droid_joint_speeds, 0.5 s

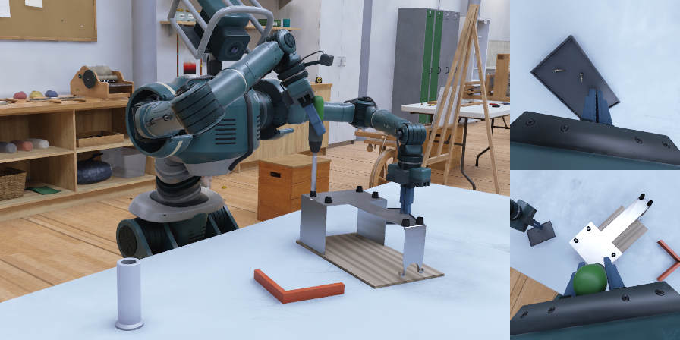R joints 101 27 -63 118 -91 98 -124, 388 -24 281, 39 28 -88, 58 -82 0, 32. L joints 81 67 -87 104 -93 85 -58, 437 342 29, 0 -2 -100, 100 -8 0, 2. Torso joints 266. Base. Camera 1180 -1194 465, -63 75 -20, 76 65 2

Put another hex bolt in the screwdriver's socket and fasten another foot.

[-0.03, 0.01, -0.02, 0.03, -0.03, -0.02, 0.01, 1.00, 0.13, -0.14, 0.27, -0.25, 0.64, 0.15, -0.13, 1.00, 0.012, 0.000, 0.000, 0.000]
